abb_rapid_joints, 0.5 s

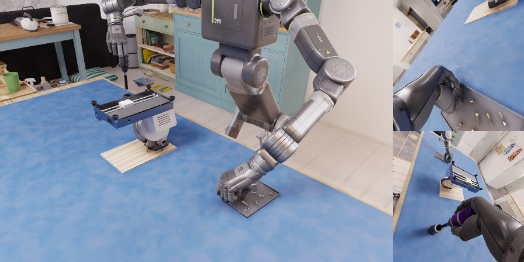R joints 69 80 -72 119 101 -55 -27, 376 -273 241, 0 1 -100, 51 86 0, 29, tips 16 27 124, 24 71 125, 6 71 125, -10 43 56, -22 42 51. L joints 30 53 -43 64 99 -43 -58, 491 405 0, 4 -3 -100, -77 64 -5, 0, tips 18 -41 106, 19 -53 108, 7 -43 67, -10 -41 59, -21 -40 54. Torso joints 347. Base. Camera 1058 834 621, -62 -62 -49, -71 70 0
T_ROB_R: MoveAbsJ [68.6,80.0,-72.1,118.9,100.6,-54.5,-26.6], vmax, fine, tool0;
T_ROB_R: g_MoveTo 28.7;
T_ROB_R: Set_thumb [15.6,27.3,124.4];
T_ROB_R: Set_index [23.7,71.2,125.0];
T_ROB_R: Set_middle [6.2,70.7,125.3];
T_ROB_R: Set_ring [-9.8,42.5,56.0];
T_ROB_R: Set_little [-21.9,41.7,50.8];
T_ROB_L: MoveAbsJ [30.3,53.2,-42.7,64.4,98.6,-43.4,-58.3], vmax, fine, tool0;
T_ROB_L: g_MoveTo 0.0;
T_ROB_L: Set_thumb [17.7,-40.7,105.9];
T_ROB_L: Set_index [19.1,-53.3,108.1];
T_ROB_L: Set_middle [6.7,-43.5,66.8];
T_ROB_L: Set_ring [-10.0,-40.6,59.2];
T_ROB_L: Set_little [-21.3,-40.1,53.8];
Set_torso [346.6];
Set_base [0.0,0.0,0.0];

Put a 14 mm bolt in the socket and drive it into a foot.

T_ROB_R: MoveAbsJ [68.7,80.1,-72.0,119.0,100.7,-54.6,-26.5], vmax, fine, tool0;
T_ROB_R: g_MoveTo 13.8;
T_ROB_R: Set_thumb [17.9,58.4,112.4];
T_ROB_R: Set_index [21.5,55.0,119.8];
T_ROB_R: Set_middle [6.0,55.6,120.0];
T_ROB_R: Set_ring [-9.9,42.2,56.4];
T_ROB_R: Set_little [-21.6,41.8,50.7];
T_ROB_L: MoveAbsJ [31.0,55.3,-43.2,67.2,97.3,-44.9,-54.8], vmax, fine, tool0;
T_ROB_L: Set_thumb [17.7,-43.7,104.9];
T_ROB_L: Set_index [19.9,-50.3,106.0];
T_ROB_L: Set_middle [6.7,-44.5,64.3];
T_ROB_L: Set_ring [-10.0,-41.6,57.3];
T_ROB_L: Set_little [-21.2,-41.0,52.1];
Set_base [0.0,-0.2,0.0];
